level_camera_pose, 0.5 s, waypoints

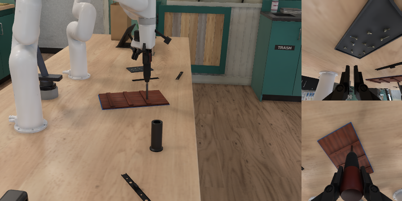R -8 373 1471, 2 100 0, -22 0 -97, 34. L -86 505 2031, -32 85 -42, 84 5 -55, 8. Camera 593, 1 37 93, 100 -2 0
R498593618502600500478500403034 L478626758468585458584505445008

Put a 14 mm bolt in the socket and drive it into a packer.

R498595618501600500478500403000 L478626758468585458584505445009
